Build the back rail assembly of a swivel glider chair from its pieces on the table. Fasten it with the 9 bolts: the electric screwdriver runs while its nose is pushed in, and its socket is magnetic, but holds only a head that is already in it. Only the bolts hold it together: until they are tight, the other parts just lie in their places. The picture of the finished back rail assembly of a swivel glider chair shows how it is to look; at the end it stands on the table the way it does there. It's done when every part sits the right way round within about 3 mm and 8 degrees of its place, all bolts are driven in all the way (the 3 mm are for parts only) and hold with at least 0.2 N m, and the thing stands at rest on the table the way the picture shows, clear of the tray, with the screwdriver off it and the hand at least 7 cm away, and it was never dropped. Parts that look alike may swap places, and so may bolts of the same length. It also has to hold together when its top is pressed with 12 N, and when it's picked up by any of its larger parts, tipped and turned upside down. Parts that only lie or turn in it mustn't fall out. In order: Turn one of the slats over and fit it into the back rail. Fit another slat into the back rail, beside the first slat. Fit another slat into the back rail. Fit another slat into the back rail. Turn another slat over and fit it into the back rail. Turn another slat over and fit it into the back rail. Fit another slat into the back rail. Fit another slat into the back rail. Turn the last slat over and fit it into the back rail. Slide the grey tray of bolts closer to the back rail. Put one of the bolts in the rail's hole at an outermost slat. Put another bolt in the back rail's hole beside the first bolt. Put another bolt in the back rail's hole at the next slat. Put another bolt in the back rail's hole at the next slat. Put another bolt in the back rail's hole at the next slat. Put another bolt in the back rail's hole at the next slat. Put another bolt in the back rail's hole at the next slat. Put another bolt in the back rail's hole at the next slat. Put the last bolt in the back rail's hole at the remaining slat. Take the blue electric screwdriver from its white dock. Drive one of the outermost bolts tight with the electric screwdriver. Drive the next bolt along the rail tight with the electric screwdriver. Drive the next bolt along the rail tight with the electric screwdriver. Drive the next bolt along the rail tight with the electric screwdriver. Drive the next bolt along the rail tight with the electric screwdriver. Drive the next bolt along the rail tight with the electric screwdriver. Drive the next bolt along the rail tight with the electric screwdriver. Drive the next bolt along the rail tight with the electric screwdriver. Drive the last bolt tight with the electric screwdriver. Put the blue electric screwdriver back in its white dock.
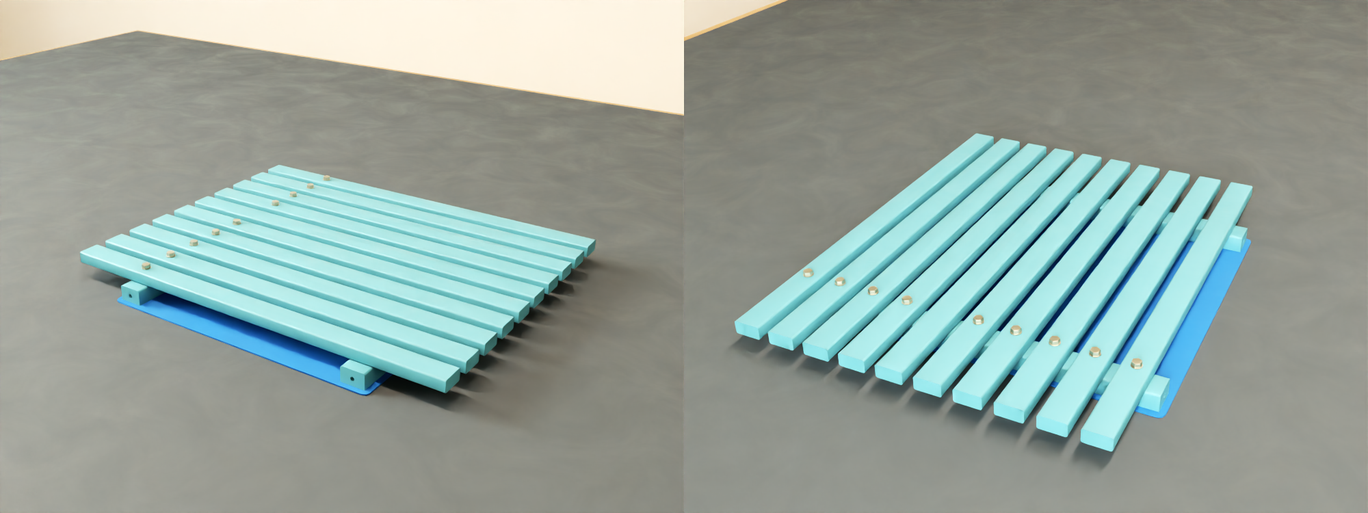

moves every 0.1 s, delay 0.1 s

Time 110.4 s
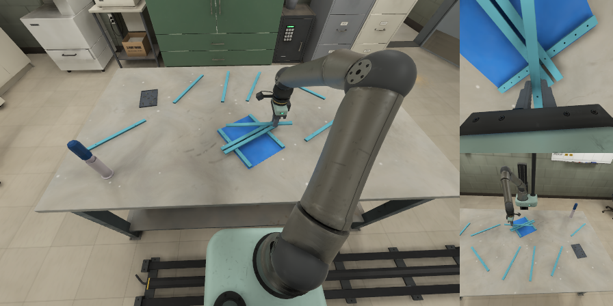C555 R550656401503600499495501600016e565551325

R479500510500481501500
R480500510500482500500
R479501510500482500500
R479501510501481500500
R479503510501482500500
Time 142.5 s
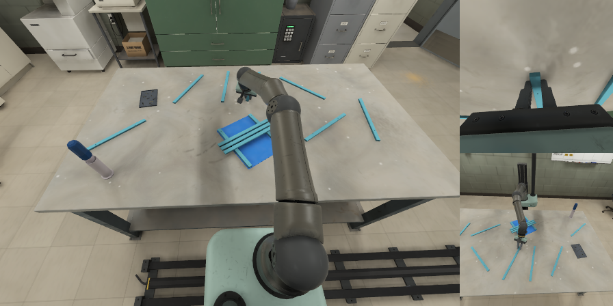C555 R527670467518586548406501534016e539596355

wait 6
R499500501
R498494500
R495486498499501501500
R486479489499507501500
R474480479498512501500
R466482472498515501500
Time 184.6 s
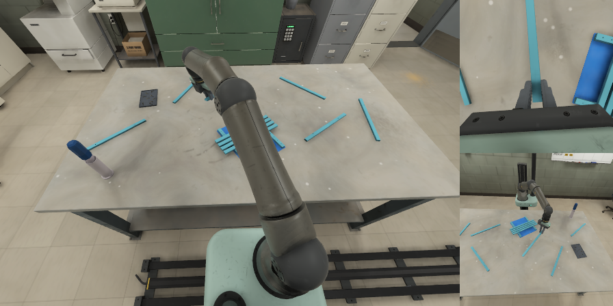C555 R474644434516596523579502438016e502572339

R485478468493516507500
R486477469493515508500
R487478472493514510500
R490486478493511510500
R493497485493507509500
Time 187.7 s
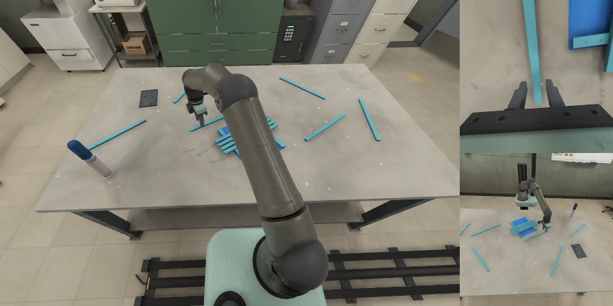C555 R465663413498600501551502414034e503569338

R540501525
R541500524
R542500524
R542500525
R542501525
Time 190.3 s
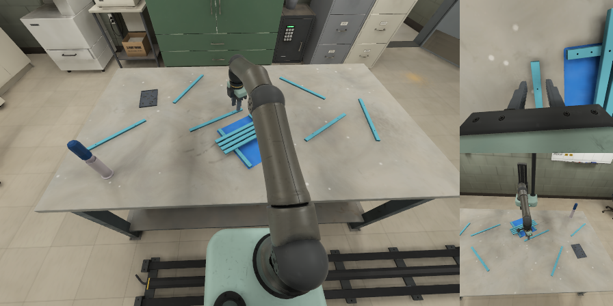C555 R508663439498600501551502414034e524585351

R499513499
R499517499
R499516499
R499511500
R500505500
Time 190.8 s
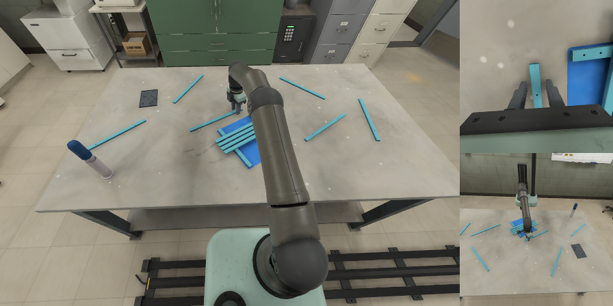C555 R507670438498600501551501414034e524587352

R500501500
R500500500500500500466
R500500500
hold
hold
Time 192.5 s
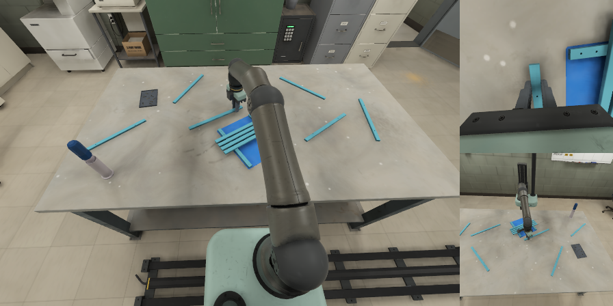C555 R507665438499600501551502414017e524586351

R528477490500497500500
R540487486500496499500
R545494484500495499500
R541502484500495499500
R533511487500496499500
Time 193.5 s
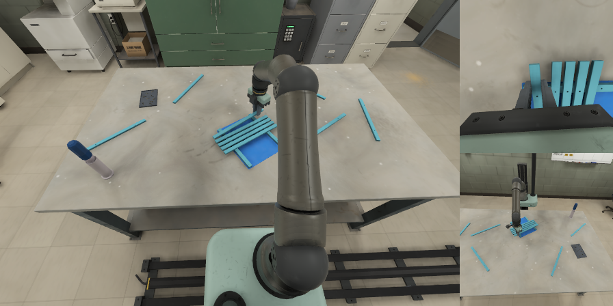C555 R534664428501600502560501420017e537568344

hold
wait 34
R500501500
R499502499
R499503499
R499504499e504501501
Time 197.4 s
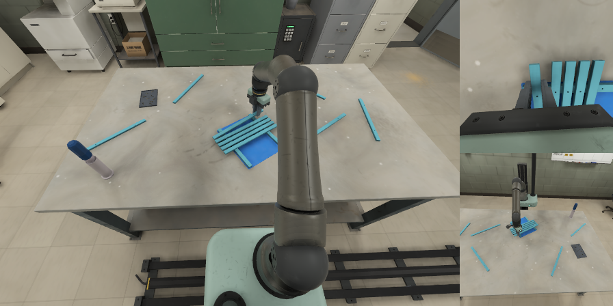C555 R533665428501600502560501420017e537568344

R500505500
R500505500
R499505500
R499506499
hold
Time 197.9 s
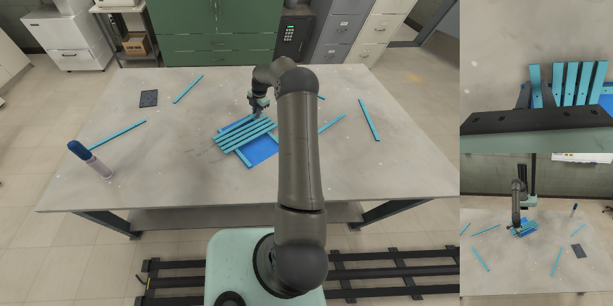C555 R533667428500600502560501420017e538569345

hold
R499501500
hold
hold
hold
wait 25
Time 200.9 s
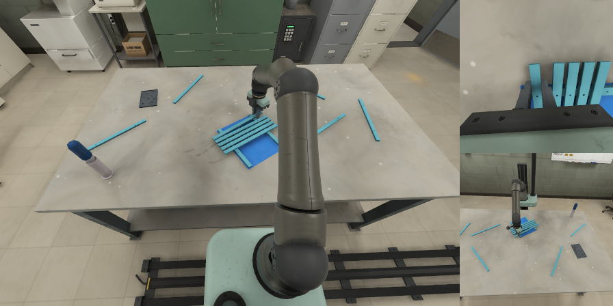C555 R533668428500600502560501420017e538570345

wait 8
R499500500501500499515
R499500500501500499504
hold
R501501500
hold
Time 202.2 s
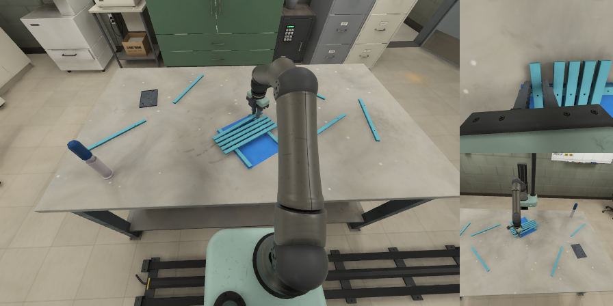C555 R533668428501600503560502420021e538569345

hold
R501500500496500498500
R501498500491500494500
R500496501488500491500
R499495500486500489500
R501497499489500491500
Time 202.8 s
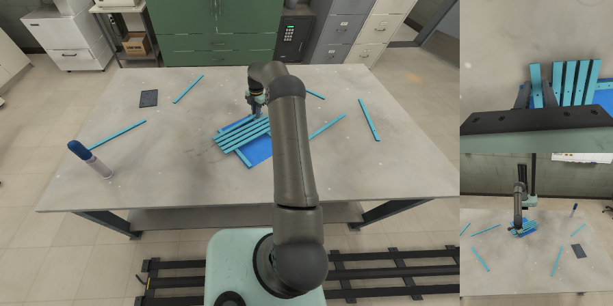C555 R534667428511599489560485421021e534576349

R501499497
R503499495499500499500
R503500495
R503501495
R503500496
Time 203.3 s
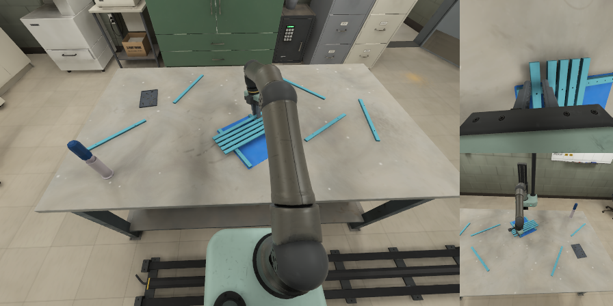C555 R535666426516597481559475423021e531582351

R502500497
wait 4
R500500500
hold
hold
hold
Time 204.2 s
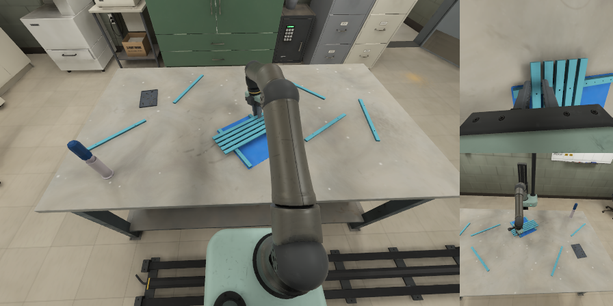C555 R535666425516597482559475423021e532580350

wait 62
R500499500
R500493501
R501484502
R509474499
R519467496501498499513
R534475492504494498500
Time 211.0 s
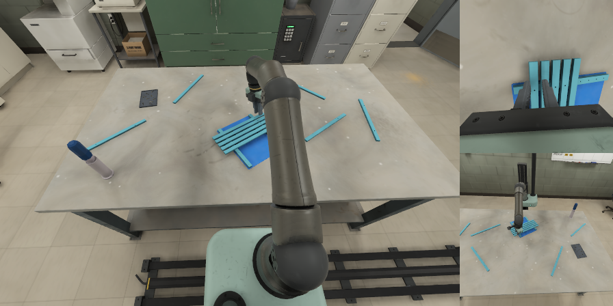C555 R537660425516597482559475423021e532577349

R545490489506491496500
R553498487507490496500
R553499487508490496500
R553500486508490496500
R552501486508490496500
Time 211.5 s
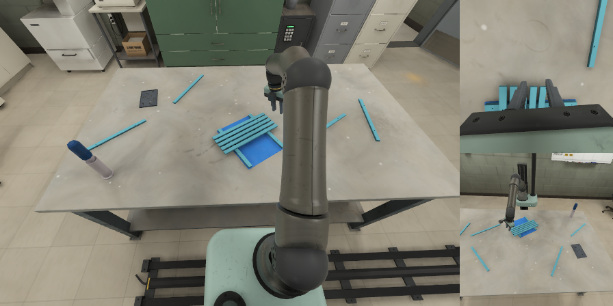C555 R561653419524597496569480430034e541560339

R553501486508490497500
R551500486508490497500e525484481
R550501486508490497500
R550501486508491498500
R552501487508491498500
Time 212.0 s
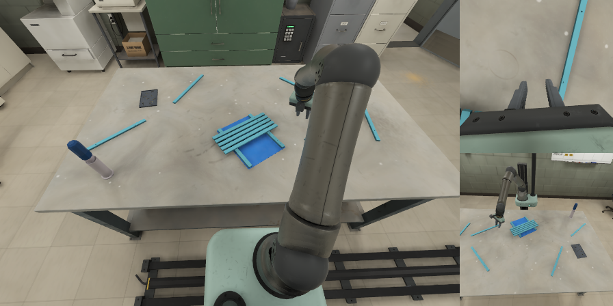C555 R589653411529594516580485442034e553549328

R552501488508490498500
R551501489508490498500
R551500489509491499500
R550501488509491499500
R550502487508491499500
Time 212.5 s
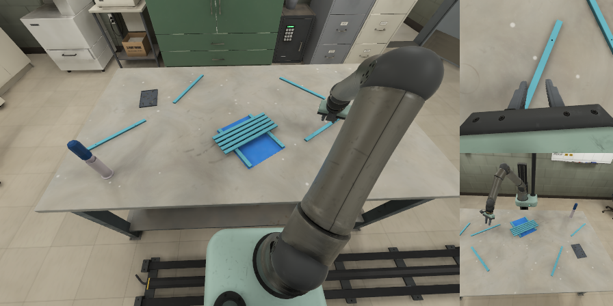C555 R617654405528589535589490455034e570547318

R549502487508491500500
R550501487509491500500
R551500486509492500500
R551500486509492500500
R551501486509491501500
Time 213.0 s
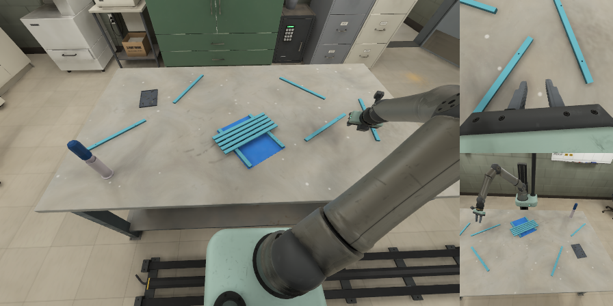C555 R645654397521582553595495470034e598554300

R550502486509491501500
R546502487508492501500
R540501488507493501500
R531501491506495501500
R520501494504497500500e513526486
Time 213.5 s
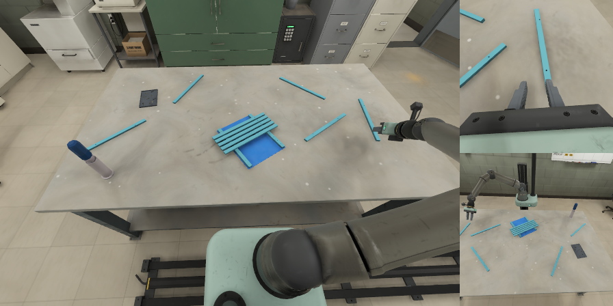C555 R671655390511573567599500484034e622577278

R509501498
R504501499
hold
hold
R499500500
hold
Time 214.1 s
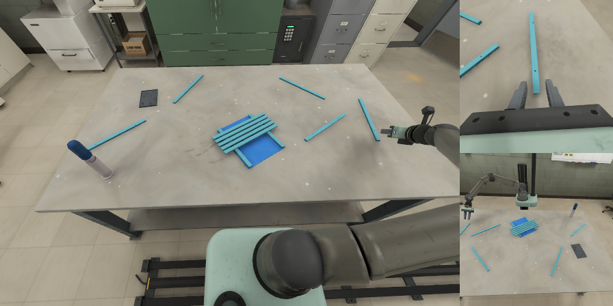C555 R676655388509571570599500487034e625584274

hold
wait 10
R500503500
R500509501
R499517502
R499525502
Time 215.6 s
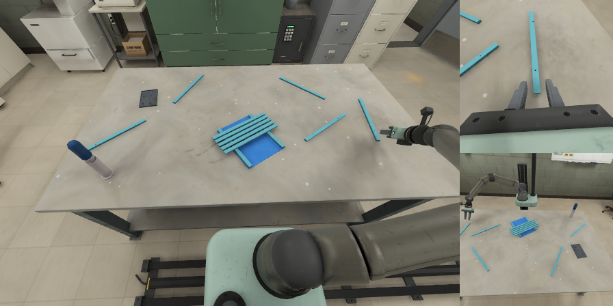C555 R676657388509571570599500487034e625585274

R499527501
R499523500
R500514500
R500507500
hold
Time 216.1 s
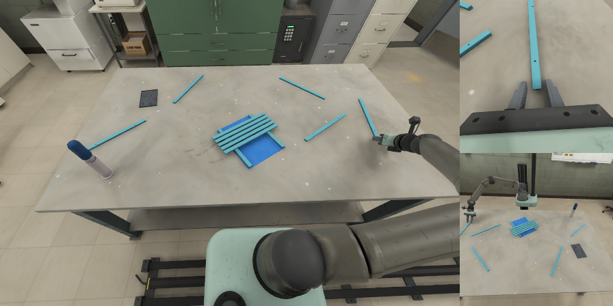C555 R676669389509571570599500487034e627592276

R500500500500499500466
hold
hold
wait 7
R500499500
R499492500500501500500
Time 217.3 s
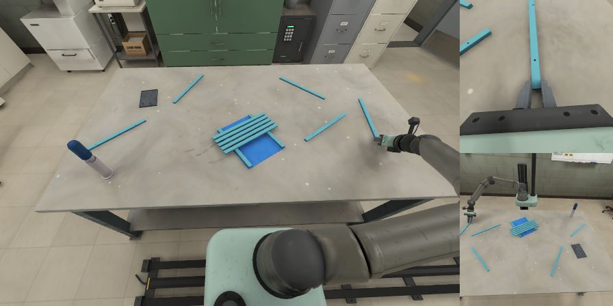C555 R676669389508571570599500488016e628593276

R496483500
R483477501498502501500
R470475501496503501500
R460476503494504501500
R456479502493505502500
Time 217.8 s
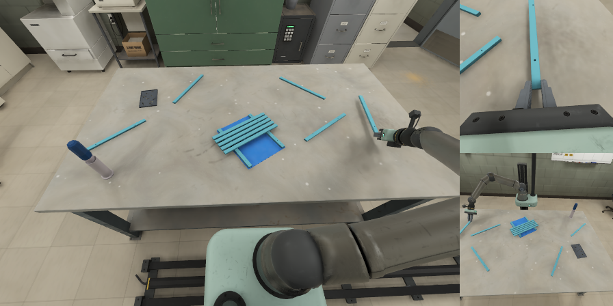C555 R669660389510573567599501484016e623580277

R453480503493505502500
R452479503493505502500
R451479503493505502500
R450479502493505502500
R449479502492505502500
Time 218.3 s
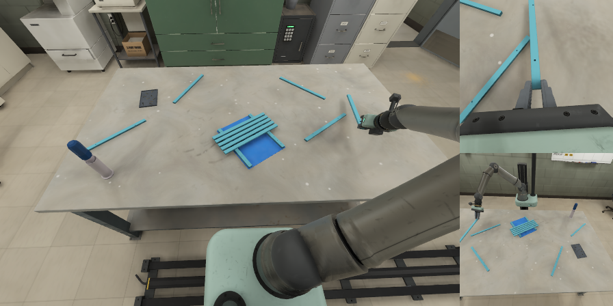C555 R643649391514582556597501474016e602553288

R449478503492505502500e457471513
R450478503493505503500
R451478501493505503500
R451477502492505503500
R451477503492505503500
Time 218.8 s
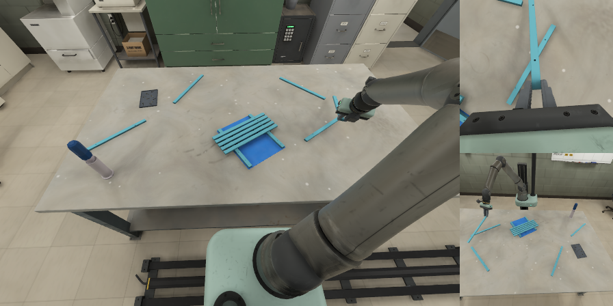C555 R615637392515589542593501464016e579537294

R451479503493506503500
R449480503493505504500
R449479503493505504500
R449479503492505504500
R449479503492505504500
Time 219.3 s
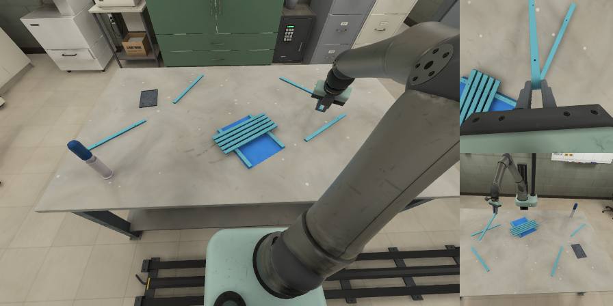C555 R588625393512595527589501454016e562531296

R450479503493506505500e489500506
R450479502493506505500
R450479502492505505500
R448479502492505506500
R448480502492505506500
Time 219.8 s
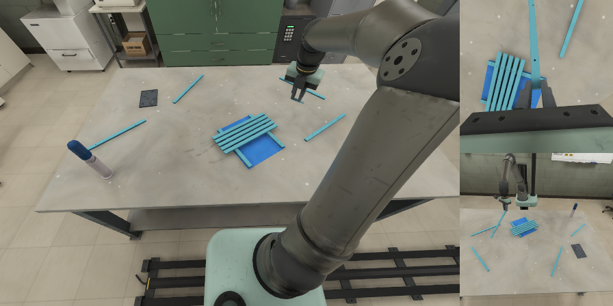C555 R560613395506599511583501445016e555531300

R449481503492505506500
R449481504492506507500
R449481503492506507500
R448482502492506507500
R448482503492506508500e492513523
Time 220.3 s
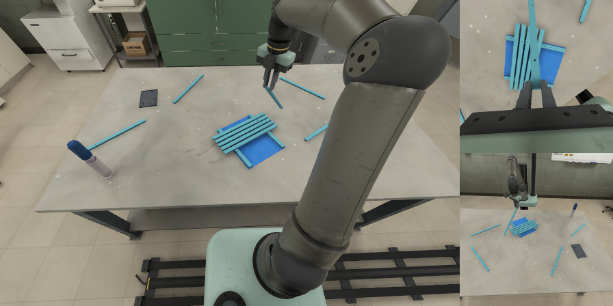C555 R531602396494600495577501436016e549534309

R448482504491506509500
R448484503491506509500
R446484502491505510500
R446484501491506511500
R445486502490506511500
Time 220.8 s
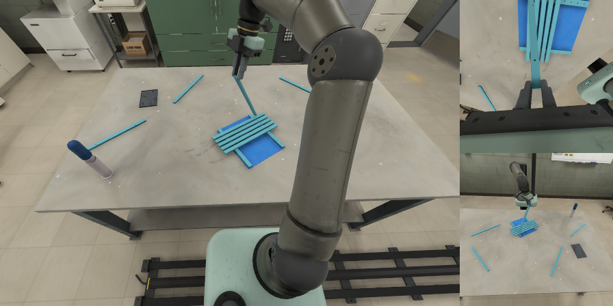C555 R503593397477595480569501427016e542543323

R443487502490506512500
R443489503490506514500
R447492502489506515500
R450495501489506515500
R455499501490505515500
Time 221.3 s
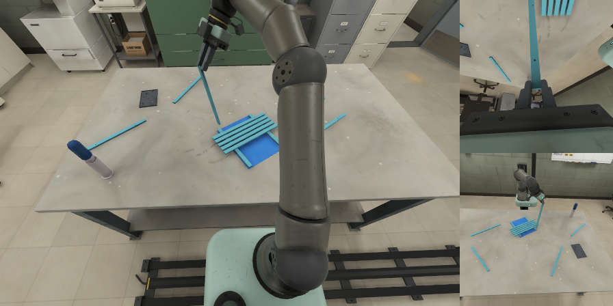C555 R472586398452581466559501420016e532555335

R461502502490505515500
R466506502490504516500
R472509501490503516500e510515511
R478515500491503515500
R485522500492503514500
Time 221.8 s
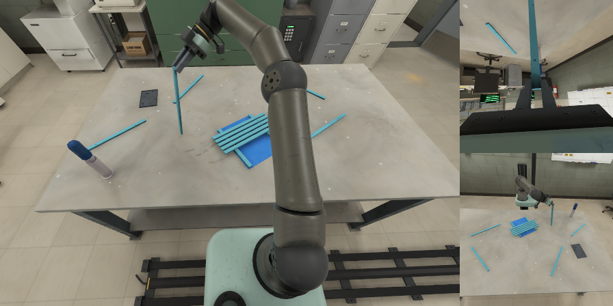C555 R451588399429556457553501415016e530565343

R492528499495501509500
R500531502499500502500
R515529510503500494500
R530526519507500488500
R537532524509500484500
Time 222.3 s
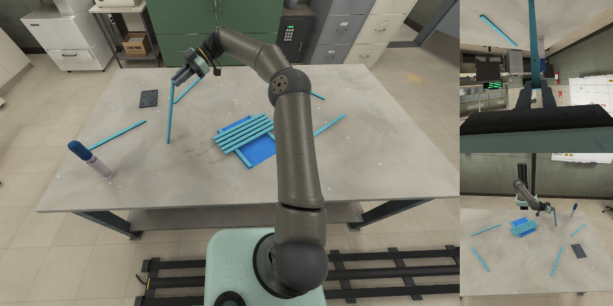C555 R450602401423545455551501414016e535571346

R537536524510500482500
R536539522511500481500
R533542521511500481500
R529544520510499482500
R528545519510499482500
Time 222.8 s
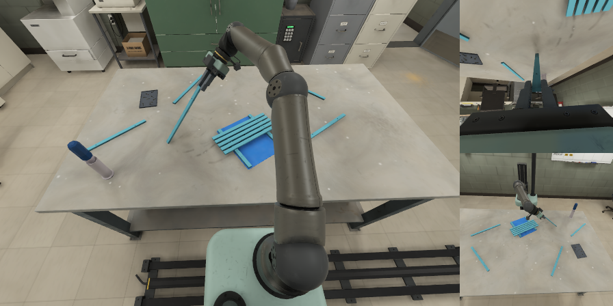C555 R471618414440573467550502413017e534574348

R529544518511500482500
R527545516511500482500
R522547513511500482500
R518548511511500483500e494500499
R514546508510500484500
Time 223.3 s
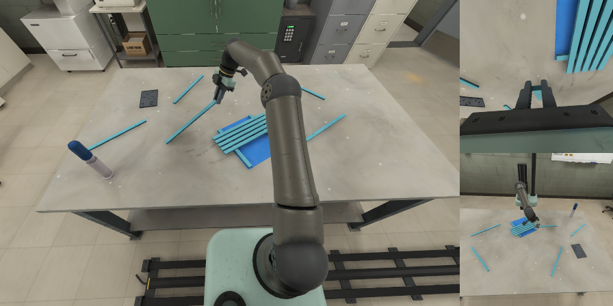C555 R485643423467592482551501414016e531575348

R511544506509500485500
R509540504509500486500
R507537504508500488500
R505528503506500490500
R503519501504500493500
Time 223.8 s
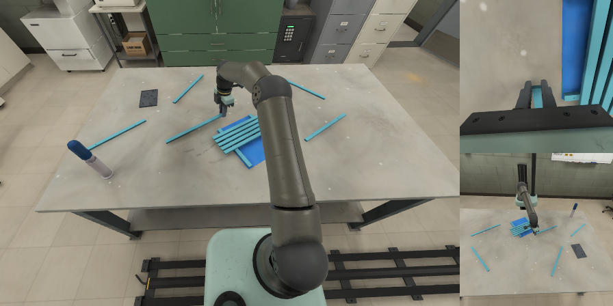C555 R490666426491600497552502414016e525576348

R501509500503500496500
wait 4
R500501500500500500518
hold
hold
hold
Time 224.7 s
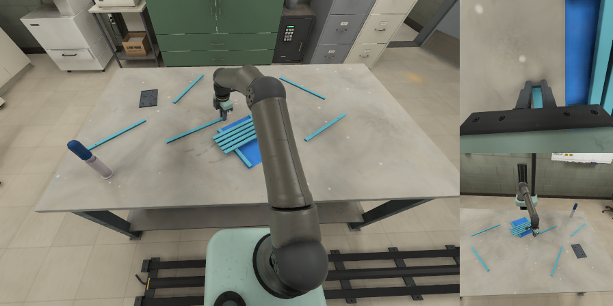C555 R491670426498600501552502414016e522577348

hold
hold
R500497500
R499490499
R495484496
